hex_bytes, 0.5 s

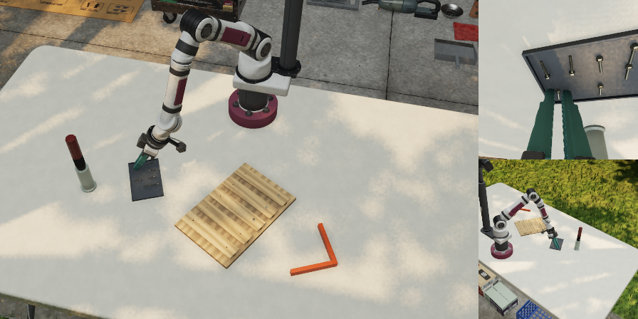R -310 1222 980, -50 87 5, -10 0 -99, 9. Camera 1241, 1 77 63, 100 -1 0

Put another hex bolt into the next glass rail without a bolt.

800800800800800800FF4
